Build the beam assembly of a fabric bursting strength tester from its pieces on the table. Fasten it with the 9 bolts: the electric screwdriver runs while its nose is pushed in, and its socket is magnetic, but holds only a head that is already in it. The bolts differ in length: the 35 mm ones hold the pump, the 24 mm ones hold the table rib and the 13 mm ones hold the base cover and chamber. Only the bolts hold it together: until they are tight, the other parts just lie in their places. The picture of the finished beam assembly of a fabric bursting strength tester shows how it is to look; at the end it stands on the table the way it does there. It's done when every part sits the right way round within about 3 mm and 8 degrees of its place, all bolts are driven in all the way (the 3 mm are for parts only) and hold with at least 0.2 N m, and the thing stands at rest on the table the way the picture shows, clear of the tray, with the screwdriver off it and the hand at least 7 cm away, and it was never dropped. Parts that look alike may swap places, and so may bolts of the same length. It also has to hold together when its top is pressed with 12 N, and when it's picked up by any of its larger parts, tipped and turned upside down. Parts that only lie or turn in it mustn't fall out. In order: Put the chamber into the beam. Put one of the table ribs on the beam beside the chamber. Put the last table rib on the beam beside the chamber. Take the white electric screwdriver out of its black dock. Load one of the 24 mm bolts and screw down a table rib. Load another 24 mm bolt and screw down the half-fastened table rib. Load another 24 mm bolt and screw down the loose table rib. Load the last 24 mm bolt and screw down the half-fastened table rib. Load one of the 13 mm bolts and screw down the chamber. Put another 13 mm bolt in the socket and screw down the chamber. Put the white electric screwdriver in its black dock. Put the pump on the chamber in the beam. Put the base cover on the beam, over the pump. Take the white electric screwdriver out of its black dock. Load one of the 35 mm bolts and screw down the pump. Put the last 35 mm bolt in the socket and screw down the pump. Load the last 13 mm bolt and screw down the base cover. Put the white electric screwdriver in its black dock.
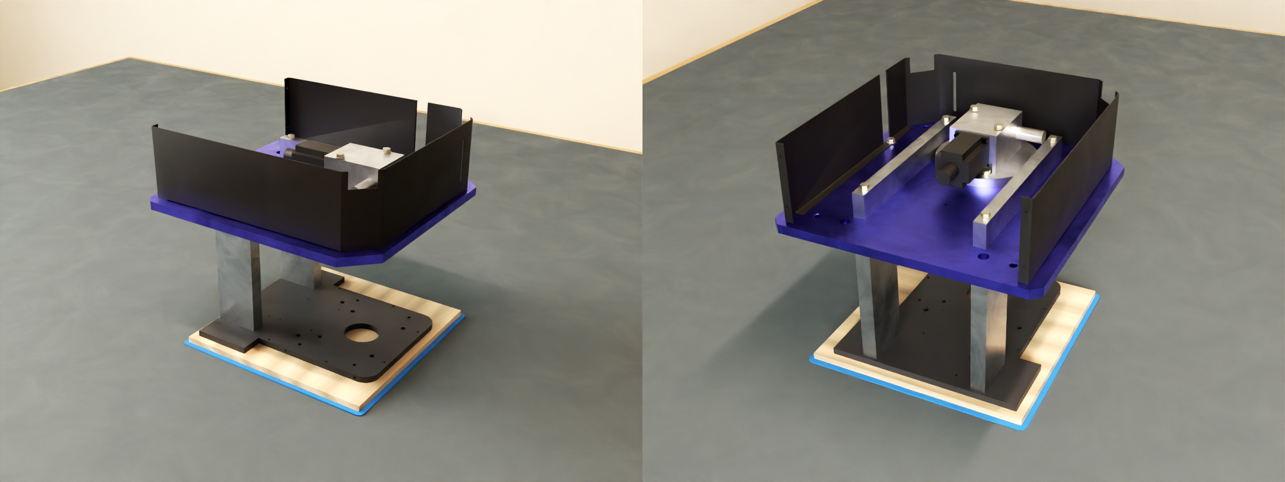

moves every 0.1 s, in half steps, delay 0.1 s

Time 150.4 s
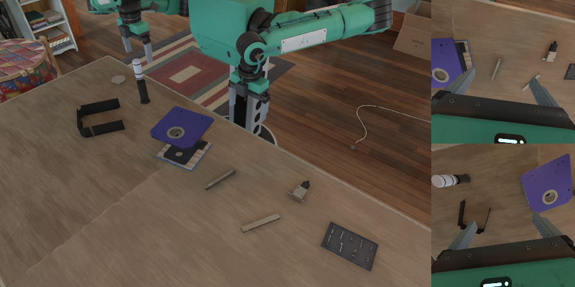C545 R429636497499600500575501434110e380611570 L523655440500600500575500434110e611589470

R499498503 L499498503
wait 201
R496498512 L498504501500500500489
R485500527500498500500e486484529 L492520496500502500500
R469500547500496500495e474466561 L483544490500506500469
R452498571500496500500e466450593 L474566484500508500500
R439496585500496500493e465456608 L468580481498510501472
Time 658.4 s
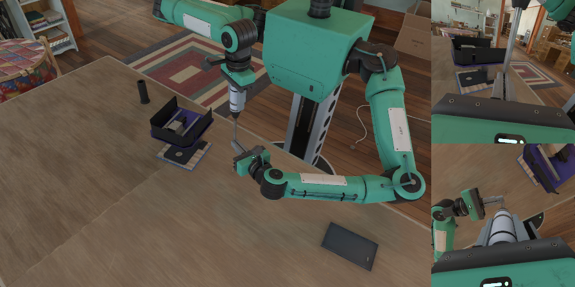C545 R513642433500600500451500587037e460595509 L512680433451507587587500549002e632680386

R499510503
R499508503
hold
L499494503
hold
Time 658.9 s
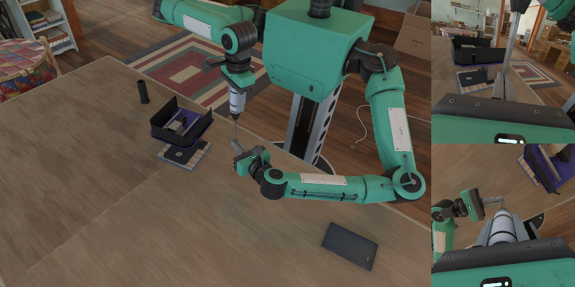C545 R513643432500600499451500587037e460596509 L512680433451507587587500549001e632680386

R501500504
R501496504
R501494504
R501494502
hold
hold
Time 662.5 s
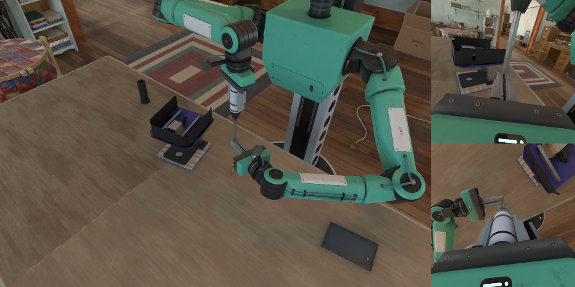C545 R513642432500600500451500587037e460595508 L512680433451506587587500549014e632680386

hold
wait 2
R493490507 L507500496498500501500
R477478513 L513500484495502503500
R457462522 L515502480486504512500
R437448528 L511506488474506522500
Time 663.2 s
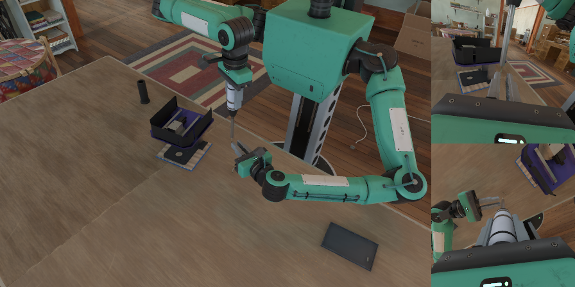C545 R510640434500600500451500587037e459595510 L514680430452507587588503548012e633680386

R419446533 L506512498463510530500
R407456537e473496560 L500514507455512538500
R398474542 L498514511452512540500
R393490546 L499514513452514540500
R395496545 L499514513454516539500
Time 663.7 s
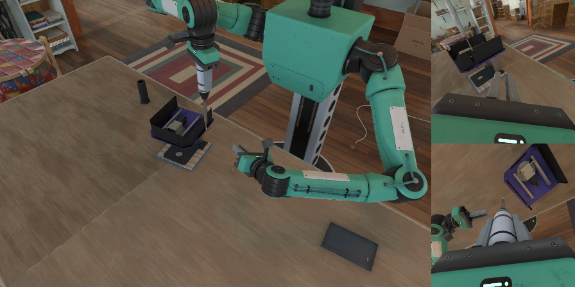C545 R487630443500600500451500587037e452594525 L515684430455525586584545531012e632678386

R399498540 L499514513454518539500
R412500533 L499514513454520539503
R430508528 L500514510454522539500
R453516520 L501514509455524538500
R479526512 L500514507456526535496
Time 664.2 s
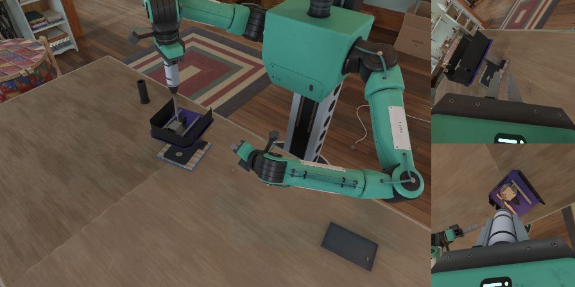C545 R463632452500600500452500587037e446600540 L514688433458545579563577490015e630677385

R497524507 L500514507455528533500e481486493
R502512503e500502500 L501512509456532532500
L502512511458536531500
L502512513459538528500
L502510511460540527500
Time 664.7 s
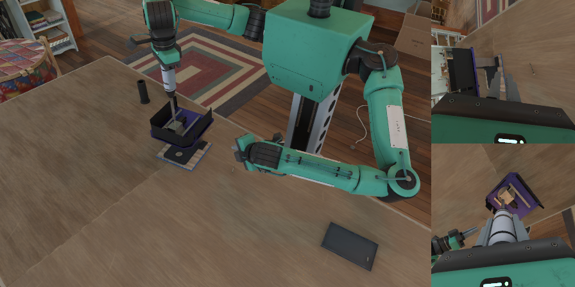C545 R461636453500600500451500587037e445602542 L514692435463562569529578445011e625675384

L501512509460542527500
L501514509461542524503
L501512509461544524500
L504512509461544524500e475480495
L503514508462544523496
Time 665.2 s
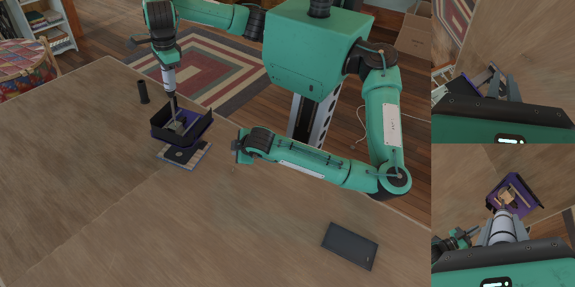C545 R461636453500600500451500587037e445602542 L513696437472577557485555418014e618672384

L503514508464546522500
L501512509465548519500
L501512509467550515500
L501510509467552512500
L503512508468554510500
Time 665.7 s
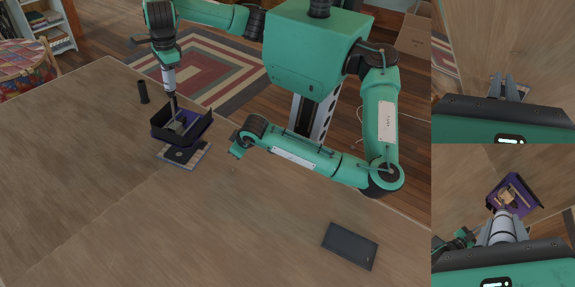C545 R461636453500600500451500587037e445602542 L514700439478589541441522422010e612667383

L504512507470554509500
L504512507471556507500
L506510508472556505500e462474504
L504510509474556501500
L503510508476558500500
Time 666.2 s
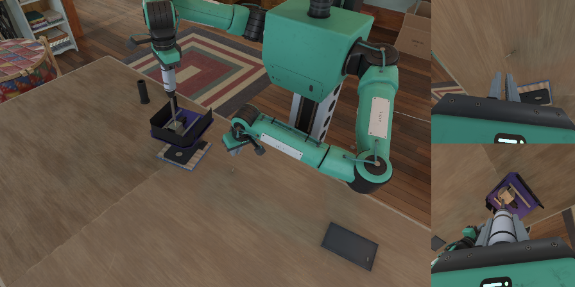C545 R461636453500600500451500587037e445602542 L514703441489597524409500459010e602662384

L503510508477558499500
L502506506477558499500
L502510506477554499500
L501514504479550497500
L499522503484538498500
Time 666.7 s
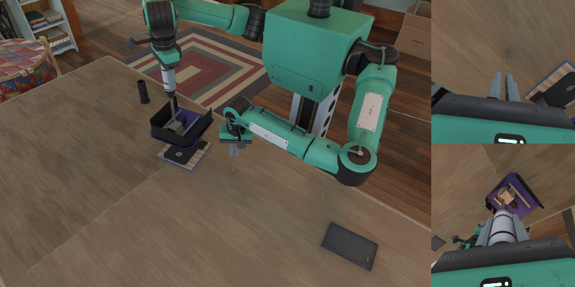C545 R461636453500600500451500587037e445602542 L514706443499600505401498510010e592656387

L499528503493520500500
L501526502497506499500
L501514502498502501500
hold
L503498501
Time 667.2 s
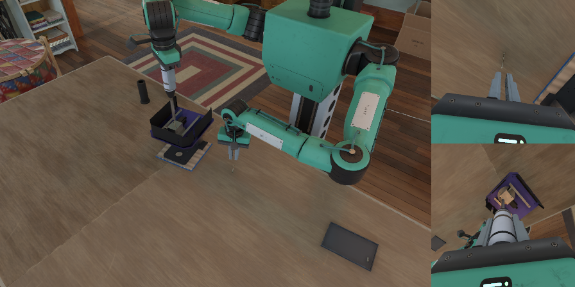C545 R461636453500600500451500587037e445602542 L513712443500600500403500524010e589657388

hold
hold
hold
hold
hold
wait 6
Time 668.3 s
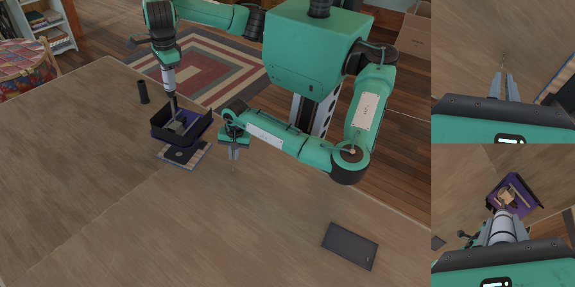C545 R461636453500600500451500587037e445602542 L513712443500600500403500524010e589657388

hold
hold
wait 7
R504498499
R506502498
hold
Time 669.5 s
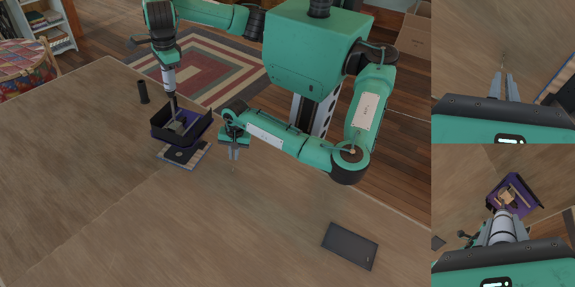C545 R462637453500600500451500587037e445602542 L513712443500600500403500524010e589657388

R504498499
R506498501
hold
R504498502
R503498501
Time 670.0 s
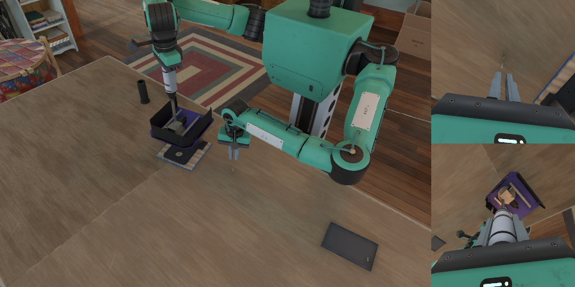C545 R462638453500600500451500587037e445602542 L513712443500600500403500524010e589657388

R503500501
hold
R502498499
hold
hold
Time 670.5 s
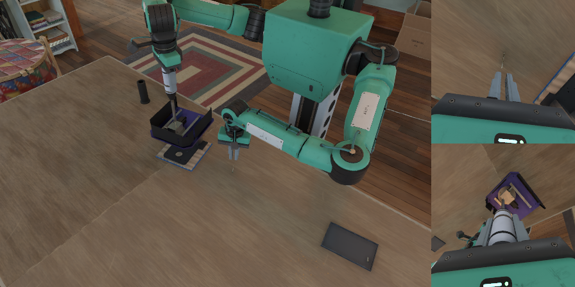C545 R462638453500600500451500587037e444603542 L513712443500600500403500524010e589657388

R506496501
hold
R504496502
R501496502
R502496499
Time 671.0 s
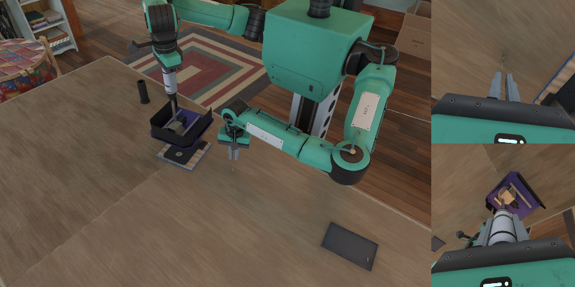C545 R462639453500600500451500587037e444603542 L513712443500600500403500524010e589657388

R502498499
R504498502
R504498502
hold
hold
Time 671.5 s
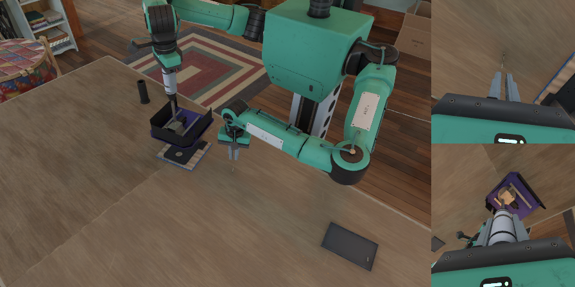C545 R462639453500600500451500587037e444603542 L513712443500600500403500524010e589657388

hold
hold
hold
hold
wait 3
R504498502
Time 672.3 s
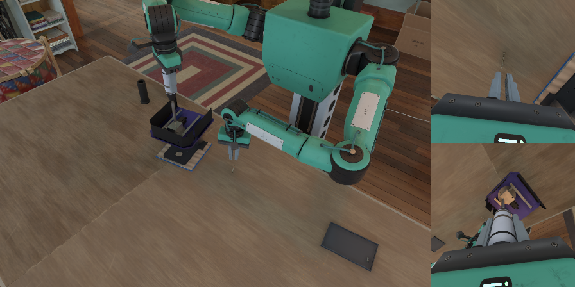C545 R462639453500600500451500587037e444603542 L513712443500600500403500524010e589657388

R506504501
R506508501
R506510501
R504512502
R503512501
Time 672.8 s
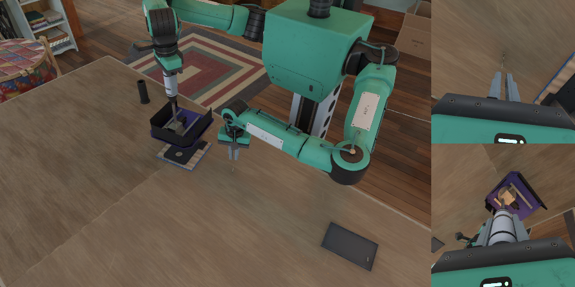C545 R462642453500600500451500587037e444604542 L513712443500600500403500524010e589657388

R503510501
R504510502
R504508502
R503506501
R503506501
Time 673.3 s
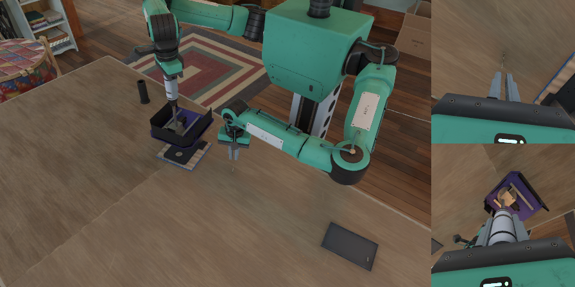C545 R462645453500600500451500587037e443606543 L513712443500600500403500524010e589657388

R503508501
hold
R503506501
R503506501
hold
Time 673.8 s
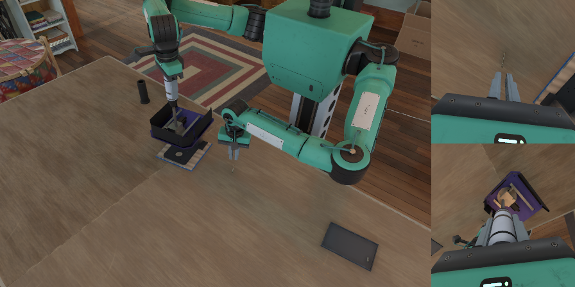C545 R462646453499600499451500587037e443606543 L513712443500600500403500524010e589657388

hold
hold
R503506501
hold
hold
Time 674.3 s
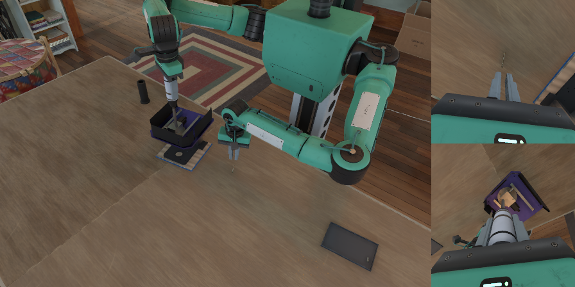C545 R462646453500600499451500587037e443606543 L513712443500600500403500524010e589657388

R503506501
hold
hold
R503504501
hold
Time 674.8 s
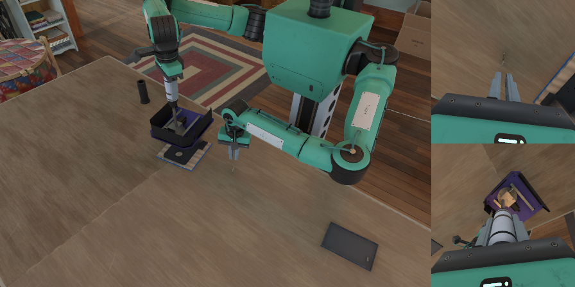C545 R462646453500600500451500587037e443606543 L513712443500600500403500524010e589657388

hold
hold
hold
hold
hold
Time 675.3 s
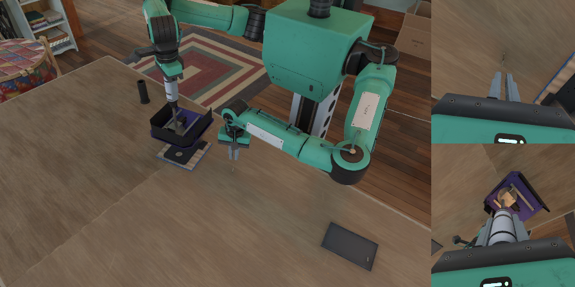C545 R462646453500600500451500587037e443606543 L513712443500600500403500524010e589657388

hold
R503506501
hold
hold
hold
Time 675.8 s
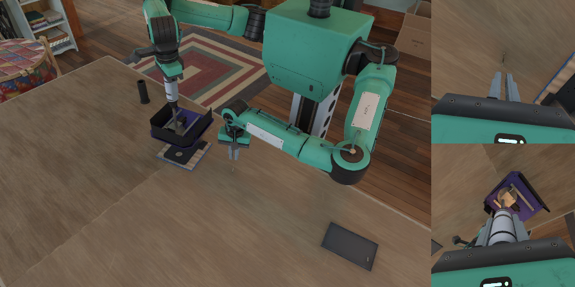C545 R462646453500600500451500587037e443607543 L513712443500600500403500524010e589657388

hold
hold
hold
hold
hold
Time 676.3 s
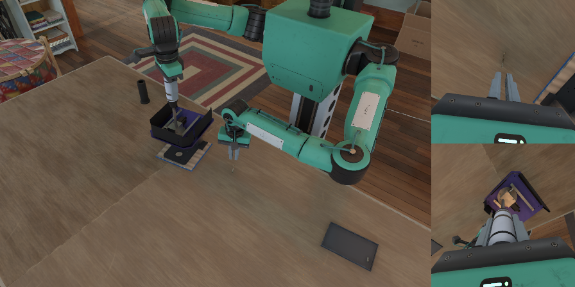C545 R462647453500600500451500587037e443607543 L513712443500600500403500524010e589657388

hold
hold
hold
hold
R503504501
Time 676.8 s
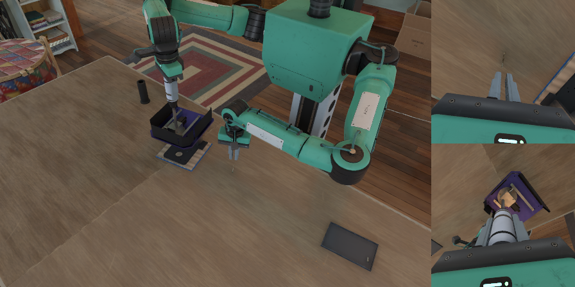C545 R462647453500600500451500587037e443607543 L513712443500600500403500524010e589657388

R503506501
hold
R503506501
R503508501
hold
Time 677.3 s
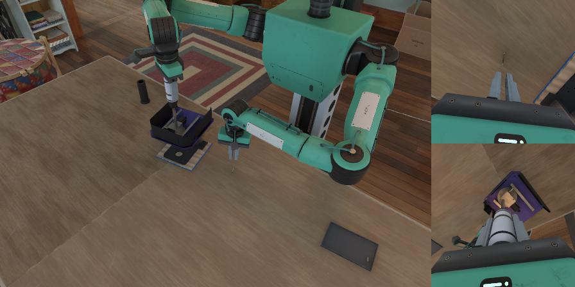C545 R462647453500600500451500587037e443607543 L513712443500600500403500524010e589657388

hold
hold
R503508501
hold
hold
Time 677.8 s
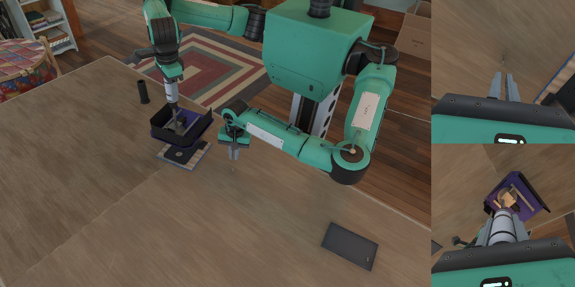C545 R462647453500600500451500587037e443607543 L513712443500600500403500524010e589657388

hold
hold
R503508501
hold
hold
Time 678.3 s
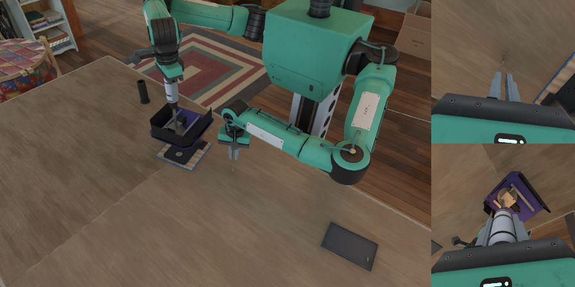C545 R462648453500600500451500587037e443607543 L513712443500600500403500524010e589657388

hold
hold
R503508501
hold
hold
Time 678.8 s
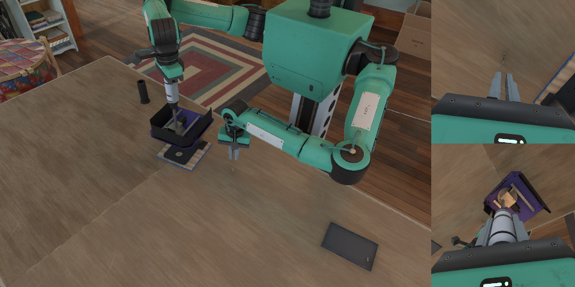C545 R462648453500600500451500587037e443607543 L513712443500600500403500524010e589657388

hold
hold
R501508502
hold
hold
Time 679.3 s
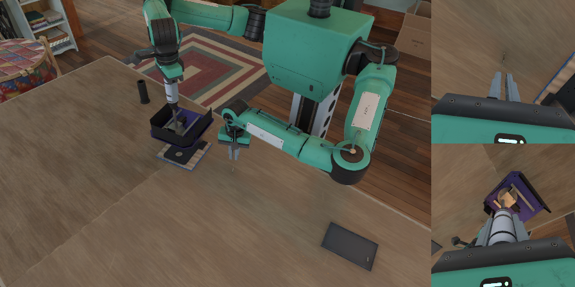C545 R462648453500600500451500587037e443607543 L513712443500600500403500524010e589657388

hold
hold
hold
hold
hold
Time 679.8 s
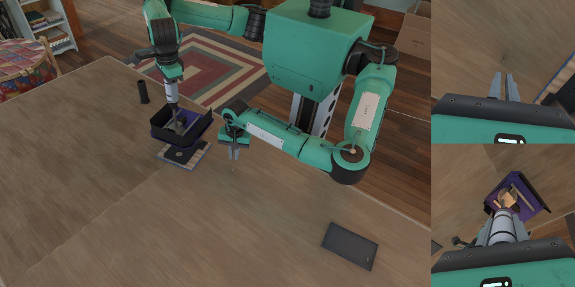C545 R462648453500600499451500587037e443607543 L513712443500600500403500524010e589657388

hold
Re485596474
Le497494499
hold
hold
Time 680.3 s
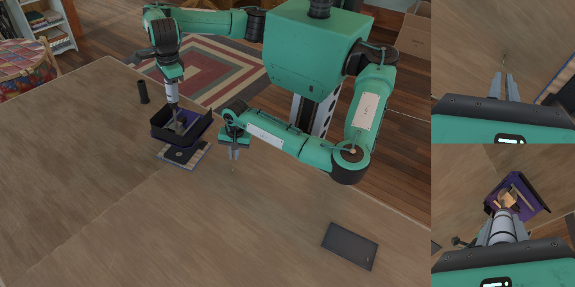C545 R462648453500600500451500587037e441618540 L513712443500600500403500524010e589657388

hold
hold
hold
hold
hold
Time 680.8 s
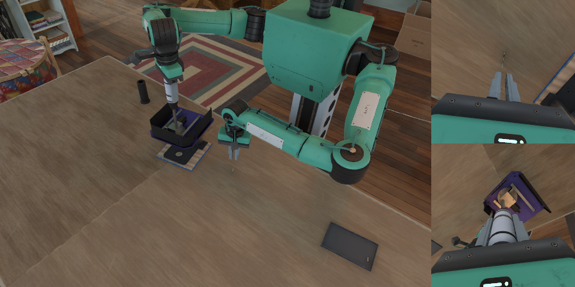C545 R462648453500600499451500587037e441619540 L513712443500600500403500524010e589656388

hold
hold
hold
hold
hold
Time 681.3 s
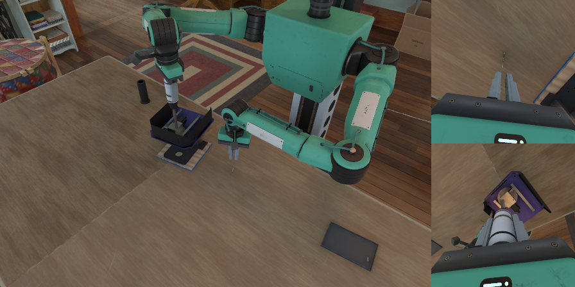C545 R462648453500600499451500587037e441619540 L513712443500600500403500524010e589656388

hold
hold
hold
hold
hold
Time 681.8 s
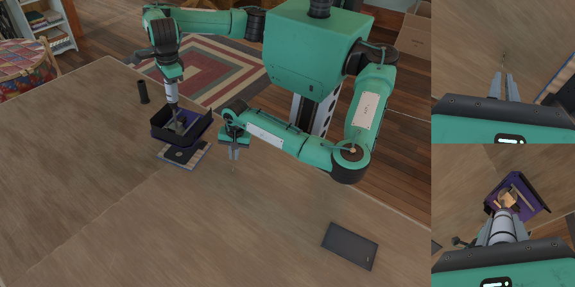C545 R462648453500600499451500587037e441619540 L513712443500600500403500524010e589656388

hold
hold
hold
hold
hold
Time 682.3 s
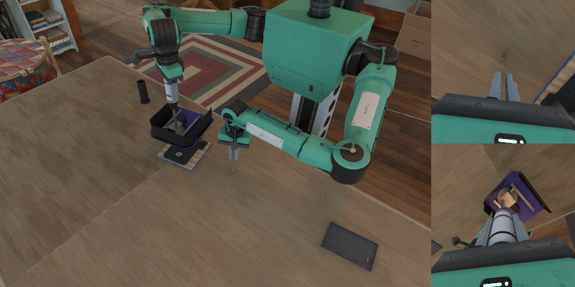C545 R462648453500600499451500587037e441619540 L513712443500600500403500524010e589656388

hold
hold
hold
hold
hold
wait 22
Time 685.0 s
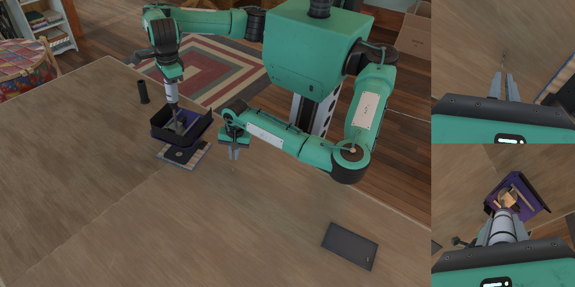C545 R462648453500600499451500587037e441619540 L513712443500600500403500524010e589656388

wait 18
L499502496500498500500
L498508487
L499516477500498500500
L500520471500496500500
L502522474
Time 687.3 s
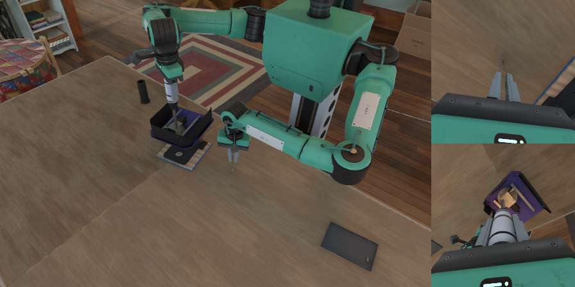C545 R462648453500600499451501587037e441619540 L513714440500600500403500523010e590657388

L503524486500498500500
L502522496
L502518499
L500514500
L500510500
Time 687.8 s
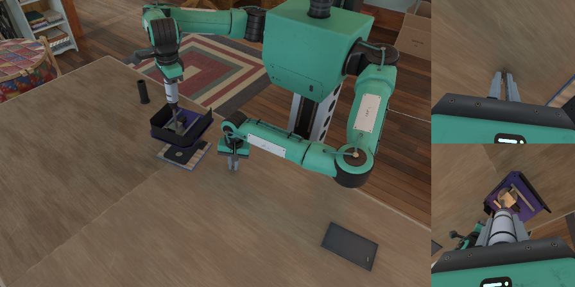C545 R462648453500600499451500587037e441618540 L513720437500600500402500521010e592660387

L501508502
L503508501
L503506501
L503502501
L503502501500500500503
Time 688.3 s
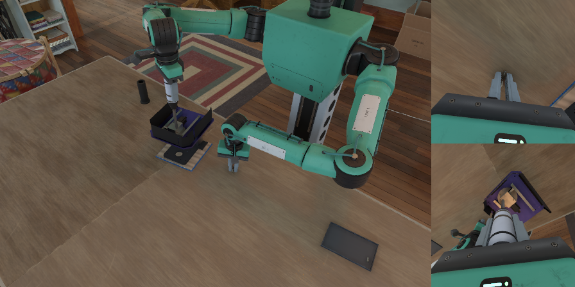C545 R462648453500600499451500587037e441618540 L513722437500600500402500521010e592661388

L503502501500500500503
L503502501500500500494
hold
hold
hold
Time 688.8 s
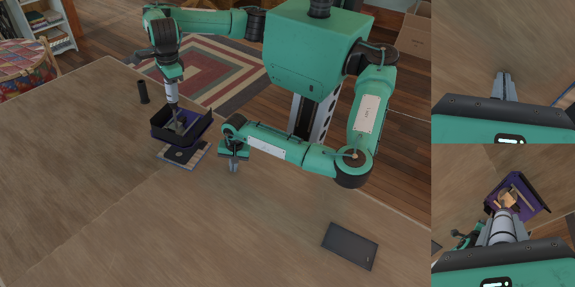C545 R462648453500600499451500587037e441619540 L513722437500600500402500521003e592661388

L501502502500500500495
hold
hold
hold
hold
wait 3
